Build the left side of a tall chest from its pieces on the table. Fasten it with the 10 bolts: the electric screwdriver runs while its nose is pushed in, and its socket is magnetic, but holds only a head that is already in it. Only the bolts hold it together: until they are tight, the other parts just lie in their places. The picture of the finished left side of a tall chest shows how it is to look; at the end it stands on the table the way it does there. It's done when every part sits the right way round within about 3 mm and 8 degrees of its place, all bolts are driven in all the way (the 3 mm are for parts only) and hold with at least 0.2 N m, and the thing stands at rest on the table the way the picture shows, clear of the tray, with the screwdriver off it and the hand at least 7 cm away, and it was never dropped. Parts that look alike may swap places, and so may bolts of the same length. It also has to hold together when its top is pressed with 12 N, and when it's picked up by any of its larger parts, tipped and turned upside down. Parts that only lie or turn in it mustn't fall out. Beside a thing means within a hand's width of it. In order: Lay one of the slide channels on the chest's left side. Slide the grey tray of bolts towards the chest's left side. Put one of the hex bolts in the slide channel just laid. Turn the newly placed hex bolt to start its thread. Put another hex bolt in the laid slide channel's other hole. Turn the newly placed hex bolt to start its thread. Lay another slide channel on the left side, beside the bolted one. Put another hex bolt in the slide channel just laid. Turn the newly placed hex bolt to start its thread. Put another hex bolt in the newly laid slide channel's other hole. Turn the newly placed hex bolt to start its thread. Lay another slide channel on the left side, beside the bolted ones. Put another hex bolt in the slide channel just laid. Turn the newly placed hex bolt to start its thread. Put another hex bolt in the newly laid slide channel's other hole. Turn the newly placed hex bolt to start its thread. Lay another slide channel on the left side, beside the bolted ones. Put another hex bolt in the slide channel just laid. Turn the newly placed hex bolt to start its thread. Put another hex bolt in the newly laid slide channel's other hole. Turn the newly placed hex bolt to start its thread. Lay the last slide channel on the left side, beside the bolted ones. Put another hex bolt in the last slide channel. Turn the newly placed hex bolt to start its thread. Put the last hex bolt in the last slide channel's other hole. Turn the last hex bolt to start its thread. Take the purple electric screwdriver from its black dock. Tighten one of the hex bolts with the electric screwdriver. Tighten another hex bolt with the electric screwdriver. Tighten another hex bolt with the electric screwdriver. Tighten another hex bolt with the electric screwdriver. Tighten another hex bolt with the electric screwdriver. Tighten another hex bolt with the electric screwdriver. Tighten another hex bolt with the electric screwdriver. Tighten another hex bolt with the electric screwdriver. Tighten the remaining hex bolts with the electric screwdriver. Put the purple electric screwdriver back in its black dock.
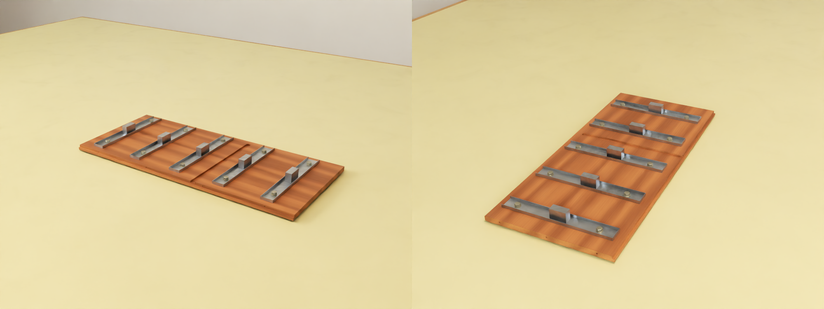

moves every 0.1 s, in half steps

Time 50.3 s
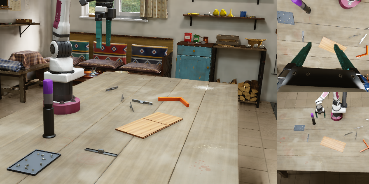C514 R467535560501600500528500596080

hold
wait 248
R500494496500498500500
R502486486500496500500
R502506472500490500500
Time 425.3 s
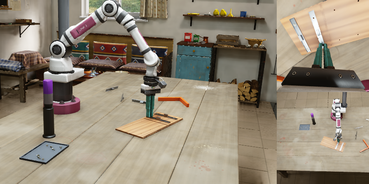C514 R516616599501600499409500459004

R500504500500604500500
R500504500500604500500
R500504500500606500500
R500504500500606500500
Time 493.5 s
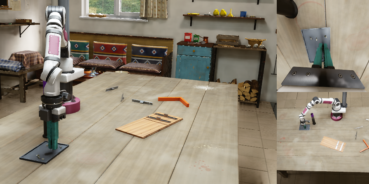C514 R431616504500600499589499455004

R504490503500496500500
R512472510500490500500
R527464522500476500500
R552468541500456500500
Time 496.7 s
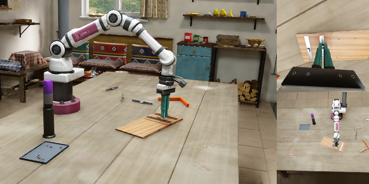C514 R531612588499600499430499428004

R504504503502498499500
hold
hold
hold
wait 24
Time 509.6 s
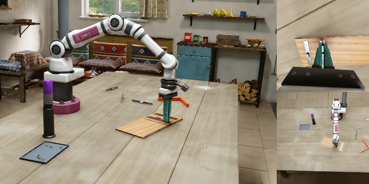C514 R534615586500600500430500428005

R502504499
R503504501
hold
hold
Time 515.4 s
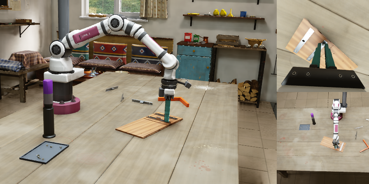C514 R533615586500600499511499401011

R500500500500390500500
R500500500502390499500
R500500500500390500500
R500500500500390500500
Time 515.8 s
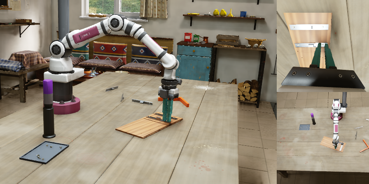C514 R533615585500600499581499441011

R500500500501390502500
R498502501501390502500
R498500501500390500500
R500500500500390500500
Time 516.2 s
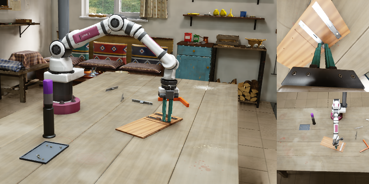C514 R534615585501600499598500521011

R500500500500390500500
R500500500500390500500
R500500500500390500500
R500500500500390500500
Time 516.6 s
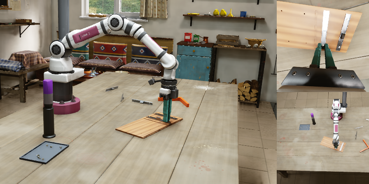C514 R534615585501600500550499587011

R500500500500392500500
R500500500500390500500
R500500500498390501500
R500500500498394501500
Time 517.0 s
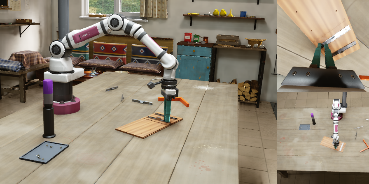C514 R534615585501600500469500595011

R500500500500428500500
R500500500500472500488
hold
R500500500500500500500
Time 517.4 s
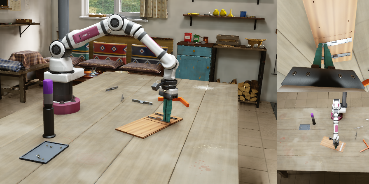C514 R534615585500600500440500580005

hold
hold
hold
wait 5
R500500500500516500500
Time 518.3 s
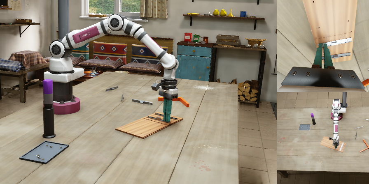C514 R534615585500600500442500581004

R500502500500554500500
R500504500500586500500
R500506500500598500500
R500506500500600500500
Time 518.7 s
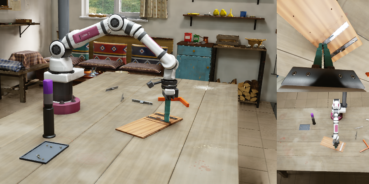C514 R534615585501600500501500600004

R500506500502600499500
R500504500502602499500
R500504500501602502500
R500504500501600502500
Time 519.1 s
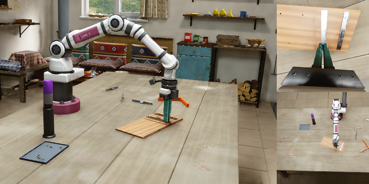C514 R534615585500600500570500571004

R498504501502600499500
R498504501502600499500
R500504500501600502500
R500504500501600502500
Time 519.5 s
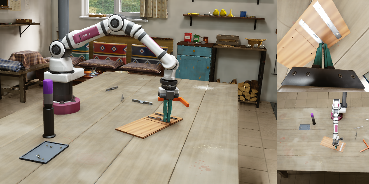C514 R533616585500600500600500504004

R500504500500600500500
R500506500500602500500
R500504500500602500500
R500504500502600499500
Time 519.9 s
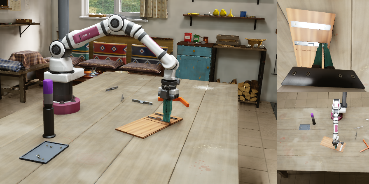C514 R533616585500600500575500433004

R500504500502600499500
R500504500500600500500
R500504500500600500500
R500504500500600500500
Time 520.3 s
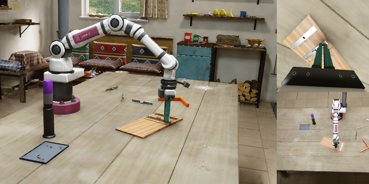C514 R533616586500600501508500400004

R500504500500600500500
R500504500500586500500
R500504500500546500500
hold
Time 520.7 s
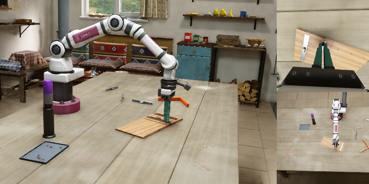C514 R534616586501600500461501408004

hold
R500504500500500500500
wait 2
R500502500
R500500500
R500498500
hold
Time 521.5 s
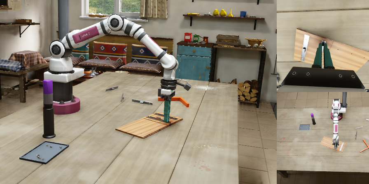C514 R533616586501600500460501408004

hold
hold
hold
hold
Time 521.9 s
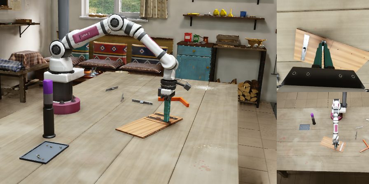C514 R533616586500600500460501408004

hold
hold
hold
hold
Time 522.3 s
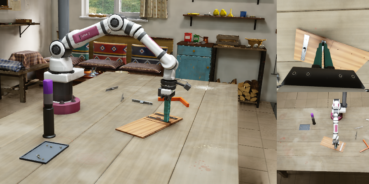C514 R533616586500600500460501408004

hold
hold
hold
hold
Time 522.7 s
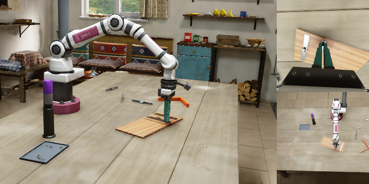C514 R533616586500600500460501408004

hold
hold
hold
hold
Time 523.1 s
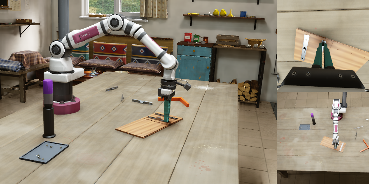C514 R533616586500600500461501408004

hold
hold
hold
hold
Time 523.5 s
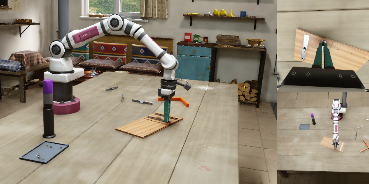C514 R533616586500600500461501408004

hold
hold
hold
hold
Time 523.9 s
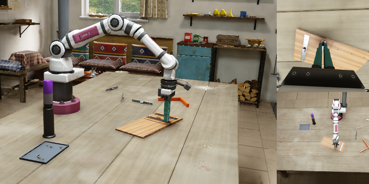C514 R533616586500600500461501408004

hold
hold
hold
hold
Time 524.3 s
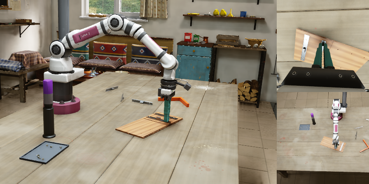C514 R533616586501600500461501408004

hold
hold
hold
hold
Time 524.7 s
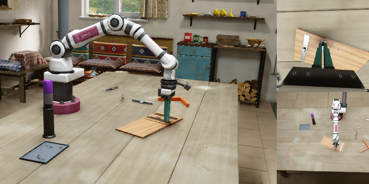C514 R533616586501600500461501408004

hold
hold
hold
hold
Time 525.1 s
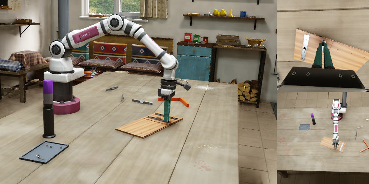C514 R533616586501600500461501408004

hold
hold
hold
hold
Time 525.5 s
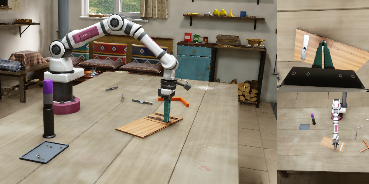C514 R533616586501600500461501408004

hold
hold
hold
hold
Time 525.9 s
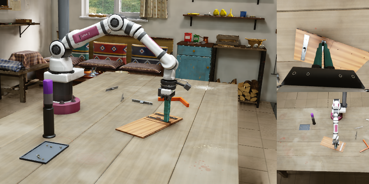C514 R533616586501600500460501408004

hold
hold
hold
hold
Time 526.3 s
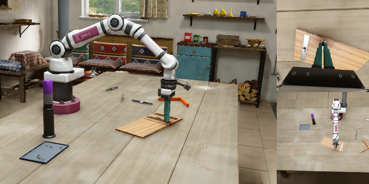C514 R533616586501600500460501408004

hold
hold
hold
hold
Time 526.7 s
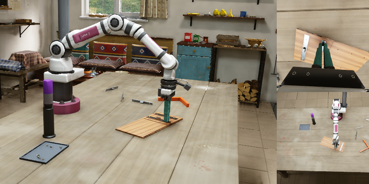C514 R533616586501600500461501408004

hold
hold
hold
hold
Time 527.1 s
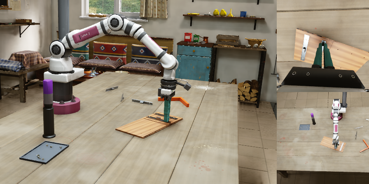C514 R534616586501600500460501408004

hold
hold
hold
hold
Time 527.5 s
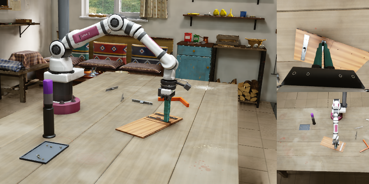C514 R534616586501600500460501408004

hold
hold
hold
hold
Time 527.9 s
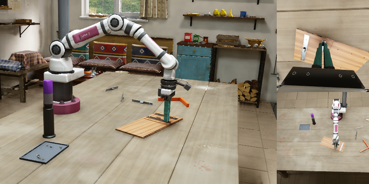C514 R534616586501600500461501408004

hold
hold
hold
hold
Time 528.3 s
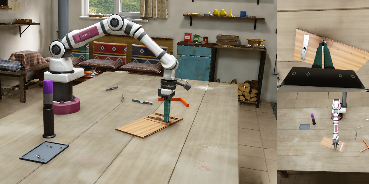C514 R534616586501600500460501408004

hold
hold
hold
hold
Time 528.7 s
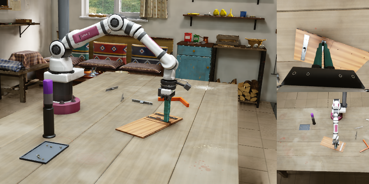C514 R534616586501600500461501408004

hold
hold
hold
hold
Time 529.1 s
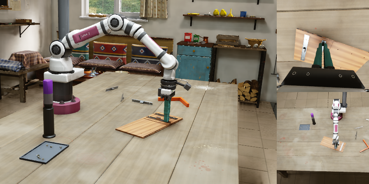C514 R534616586501600500460501408004

hold
hold
hold
hold
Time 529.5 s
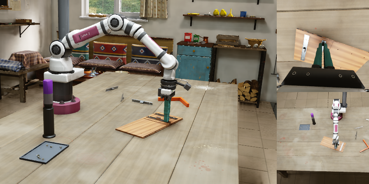C514 R534616586501600500460501408004

hold
hold
hold
hold
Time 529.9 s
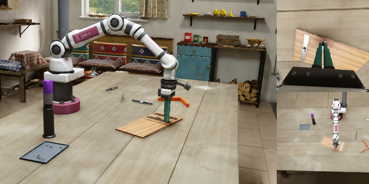C514 R534616586501600500460501408004

hold
hold
hold
hold
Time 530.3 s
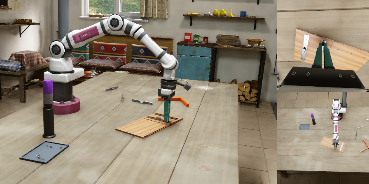C514 R534616586501600500460501408004

hold
hold
hold
hold
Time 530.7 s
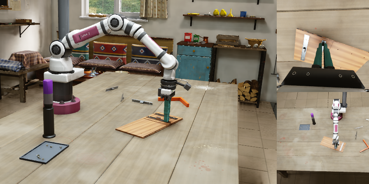C514 R534616586501600500461501408004

hold
hold
hold
hold
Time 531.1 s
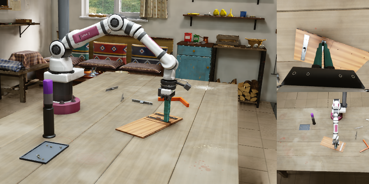C514 R534616586501600500460501408004

hold
hold
hold
hold
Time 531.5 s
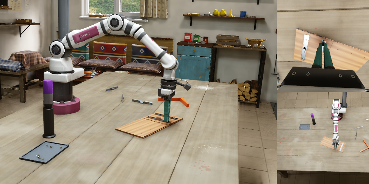C514 R534616586501600500461501408004

hold
hold
hold
hold
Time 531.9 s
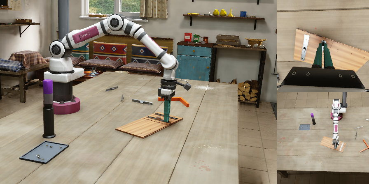C514 R534616586501600500461501408004

hold
R500500500
R500502500
hold
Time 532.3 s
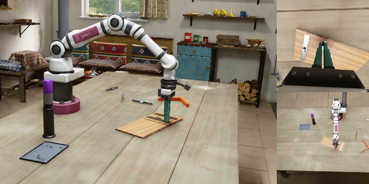C514 R534616586501600500460501408004

R500502500500500500518
hold
hold
hold
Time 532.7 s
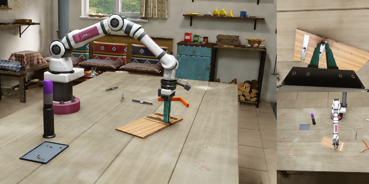C514 R534616586501600500460501408022

hold
hold
R498496501
R497480508500496500500
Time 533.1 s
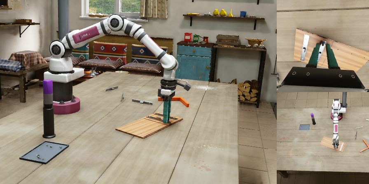C514 R533616586501600500460501408022

R494462519500490500500
R483460542500478500500
R473468565500466500509
R466476580500456500500
